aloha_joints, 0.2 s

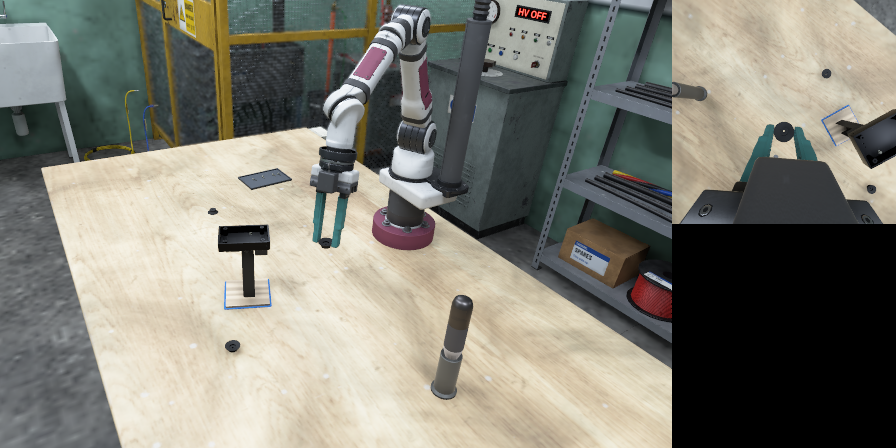R joints -27 19 101 -11 55 -22, 384 213 212, 18 15 -97, 55 -84 -2, 29. Camera 830 913 728, -48 -72 -50, -85 52 6
[-0.480, 0.337, 1.761, -0.194, 0.956, -0.388, 0.36]

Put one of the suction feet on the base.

[-0.367, 0.347, 1.747, -0.218, 0.954, -0.365, 0.33]
